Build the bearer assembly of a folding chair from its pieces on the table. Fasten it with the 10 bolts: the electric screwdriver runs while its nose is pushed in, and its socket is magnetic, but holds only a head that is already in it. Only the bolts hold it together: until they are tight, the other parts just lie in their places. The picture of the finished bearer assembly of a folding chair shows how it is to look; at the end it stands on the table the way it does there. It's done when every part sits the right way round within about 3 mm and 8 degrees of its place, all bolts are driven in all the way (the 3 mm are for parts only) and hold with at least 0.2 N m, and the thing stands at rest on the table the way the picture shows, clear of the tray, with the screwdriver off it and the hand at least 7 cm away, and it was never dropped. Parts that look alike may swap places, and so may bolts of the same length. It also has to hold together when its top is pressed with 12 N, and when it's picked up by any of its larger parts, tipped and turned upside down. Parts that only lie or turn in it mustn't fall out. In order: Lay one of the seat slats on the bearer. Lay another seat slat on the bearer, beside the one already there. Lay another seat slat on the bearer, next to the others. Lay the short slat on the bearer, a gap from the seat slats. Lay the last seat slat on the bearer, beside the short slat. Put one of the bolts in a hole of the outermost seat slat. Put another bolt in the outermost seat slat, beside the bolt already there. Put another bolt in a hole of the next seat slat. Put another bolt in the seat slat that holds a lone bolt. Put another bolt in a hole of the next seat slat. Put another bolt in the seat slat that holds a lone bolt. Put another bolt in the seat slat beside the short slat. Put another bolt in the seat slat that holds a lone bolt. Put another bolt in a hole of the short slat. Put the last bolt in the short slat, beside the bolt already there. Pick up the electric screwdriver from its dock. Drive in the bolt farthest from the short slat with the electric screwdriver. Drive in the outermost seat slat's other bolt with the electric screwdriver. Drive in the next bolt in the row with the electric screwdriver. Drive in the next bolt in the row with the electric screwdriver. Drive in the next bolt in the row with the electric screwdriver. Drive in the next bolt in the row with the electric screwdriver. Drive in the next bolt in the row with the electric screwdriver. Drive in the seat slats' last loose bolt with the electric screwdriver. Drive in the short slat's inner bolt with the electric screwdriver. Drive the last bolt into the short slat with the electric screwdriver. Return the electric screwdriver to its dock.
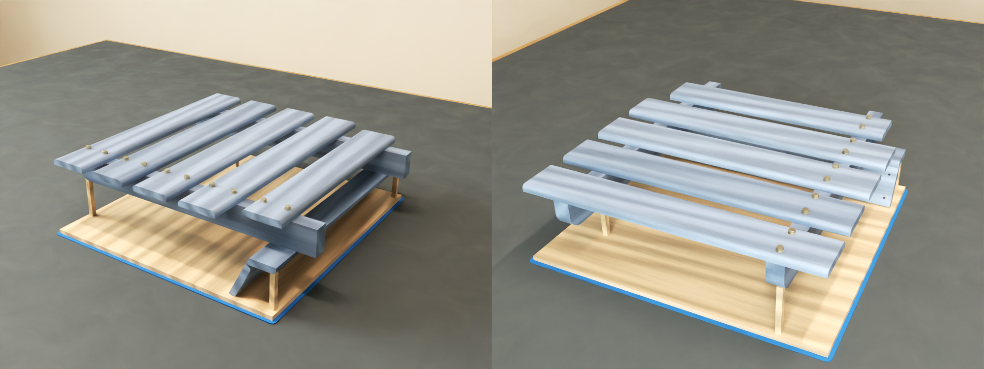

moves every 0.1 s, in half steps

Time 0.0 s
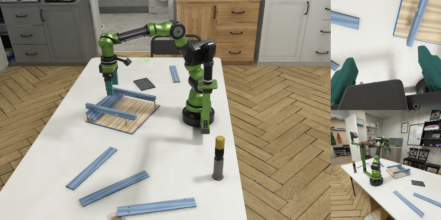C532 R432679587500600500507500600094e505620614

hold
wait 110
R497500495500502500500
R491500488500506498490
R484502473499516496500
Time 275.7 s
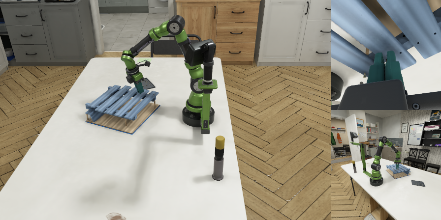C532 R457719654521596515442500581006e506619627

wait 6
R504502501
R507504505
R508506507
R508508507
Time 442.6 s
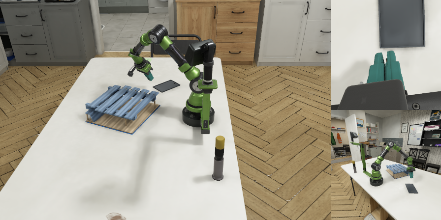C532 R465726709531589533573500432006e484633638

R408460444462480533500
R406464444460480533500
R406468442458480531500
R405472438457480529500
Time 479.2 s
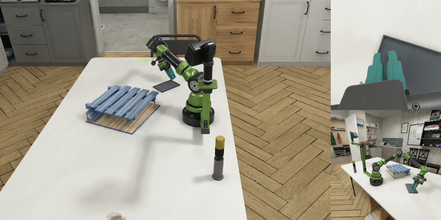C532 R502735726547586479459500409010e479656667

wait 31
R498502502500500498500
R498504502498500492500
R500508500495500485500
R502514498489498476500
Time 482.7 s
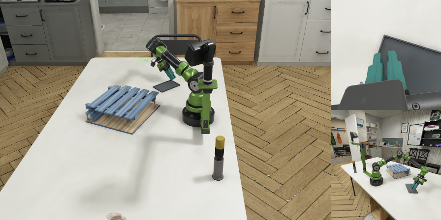C532 R502736726550583478459500409010e478659668

R502520498486498472500
R502522498488500474500
R502520498492500479500
R502516498493500487500
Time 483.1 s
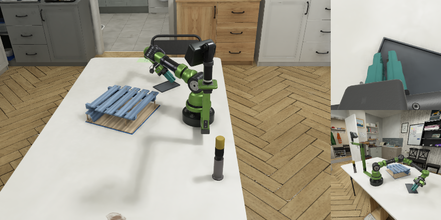C532 R502740726566569471460500408010e475671671

R500512500497500495500
R500508500
hold
hold
R500502500500500500491
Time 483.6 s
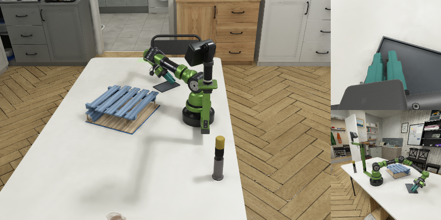C532 R502742726568567470460500408010e475674672

hold
hold
hold
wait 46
R498498500
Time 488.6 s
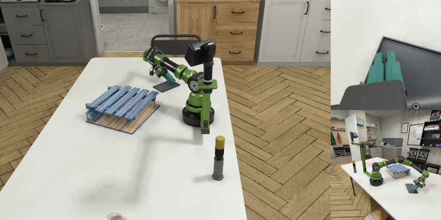C532 R502742726568567470460500408006e475674672

R496492499500498502500
R487482497503496505500
R472470496504490509500
R452460494505482515500
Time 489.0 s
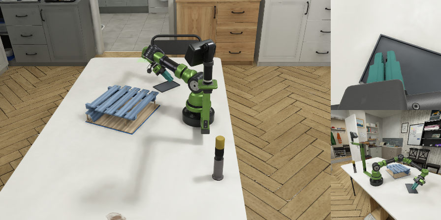C532 R498737725566571475465500406006e474669669

R430456490507472525500
R413458486509466531500
R402462482507464533500
R397468479504462536500
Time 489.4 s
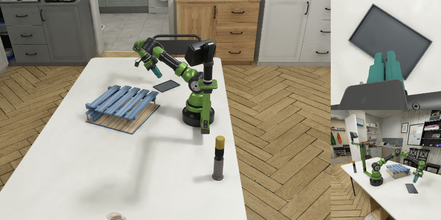C532 R479729722552585495490500401006e473655657

R398470472502460538500
R401472468500462539500
R402474461496462538500
R403476455493462536500
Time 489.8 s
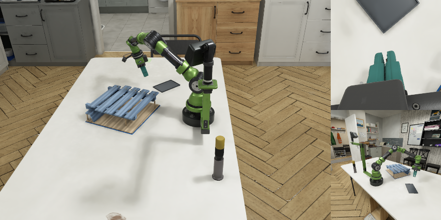C532 R460724715529596504516500401006e477643647

R401476449491462537500
R404476445487462535500
R407478438485460536500
R410482431483460534500
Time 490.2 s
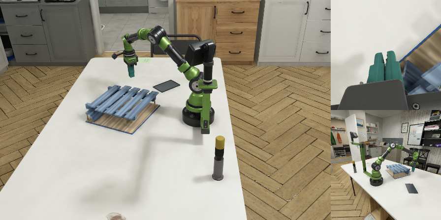C532 R437718701498600499547500412006e482636644

R415488426480462533500
R424494428481466528500
R435502434483470524500
R448506448485478517500
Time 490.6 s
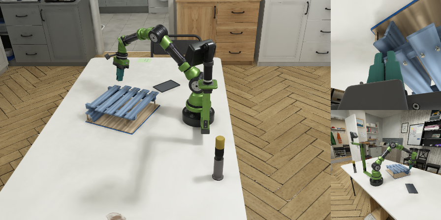C532 R421717686481597483567500426006e484635644

R466510466490486510500
R484508481495492505500
R494504493
hold
R500500500
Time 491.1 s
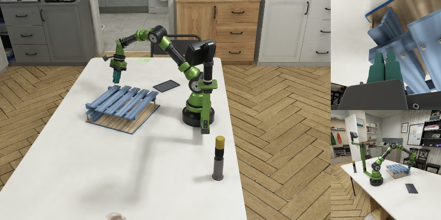C532 R418718683479595479571500430006e483636645

hold
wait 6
R497504496
R494506493
R492506491
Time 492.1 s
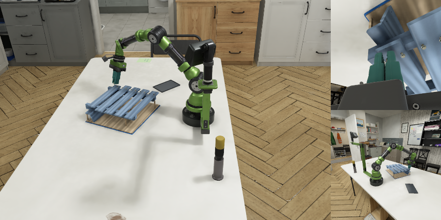C532 R417719682479595479571500430006e483636645

R492506493
R495508495
R497508496
R498506498
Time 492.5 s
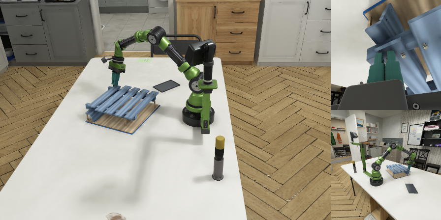C532 R416721681479595479571500430006e482637645

R498506498
hold
R499502496
hold
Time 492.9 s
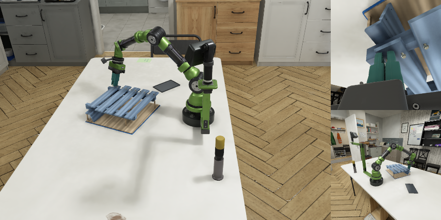C532 R416721680479595479571500430006e482637645

R498502498
R498502500
R500502500
hold
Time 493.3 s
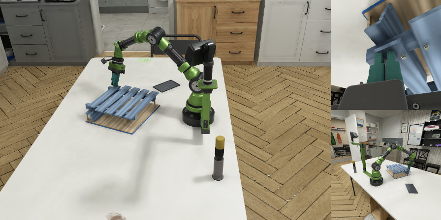C532 R416722680479595479571500430006e481637645

R502500502
hold
hold
hold
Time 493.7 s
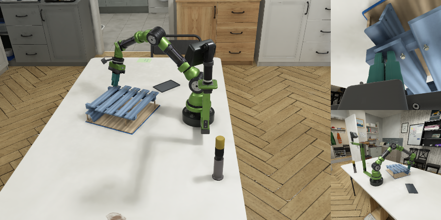C532 R416722680479595479571500430006e482637645

hold
hold
R500502500500500500514
R500502500500500500505
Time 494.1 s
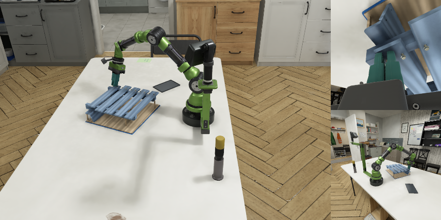C532 R416722680479595479571500430006e482637645

hold
hold
hold
R500500500
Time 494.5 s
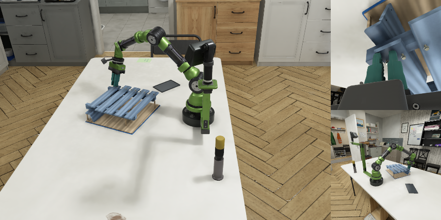C532 R416722680479595479571500430011e482637645

hold
hold
hold
hold
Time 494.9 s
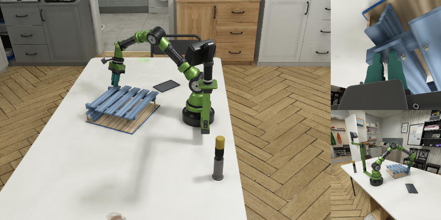C532 R416722680479595479571500430011e482637645

hold
hold
hold
hold
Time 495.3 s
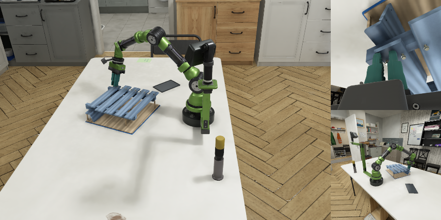C532 R416722680479595479571500430011e482637645

hold
hold
hold
hold
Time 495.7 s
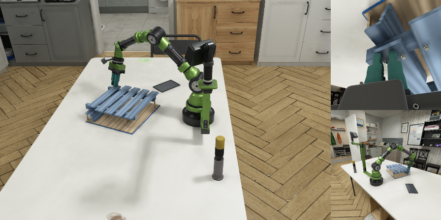C532 R416722680479595479571500430011e482637645

hold
hold
hold
hold
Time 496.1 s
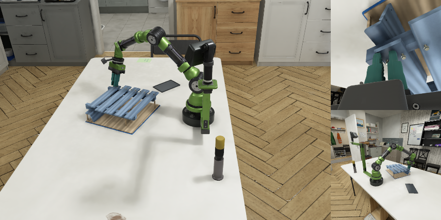C532 R416722680479595479571500430011e482637645

hold
hold
hold
hold
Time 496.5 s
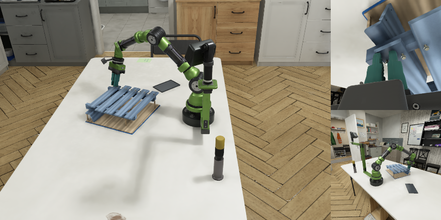C532 R416722680479595479571500430011e482637645

hold
hold
hold
hold
